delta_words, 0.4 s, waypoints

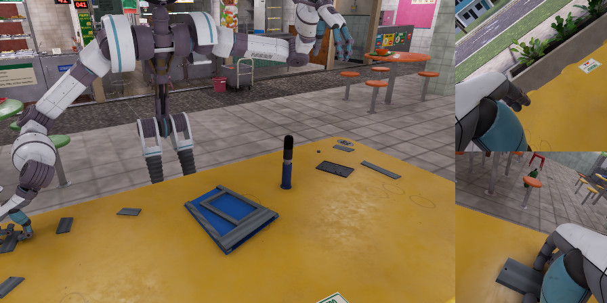R -752 700 834, 3 99 -16, -96 -1 -26, 26, tips 24 26 133, 25 91 135, 9 55 93. L 367 159 1193, 0 100 0, -43 0 90, 119, tips 21 14 152, 30 -130 154, 6 -130 154. Base. Camera 1458, -1 42 91, 100 3 0

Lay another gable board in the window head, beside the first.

R down 4 tipaway 0 close 19t500508499i501492498m500499497 L left 1 near 1 B500500500
